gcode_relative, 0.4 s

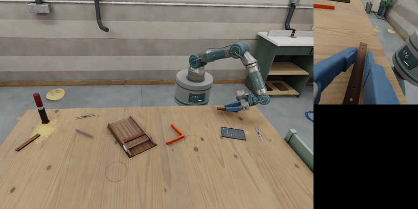R 504 115 811, -26 -87 -43, -96 28 0, 21. Base. Camera 1674 -530 1654, -82 9 -56, 9 100 3

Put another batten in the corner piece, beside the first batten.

G91 G1 X16.2 Y-60.3 Z16.0 A1.4 B-4.7 C3.5 S16.1
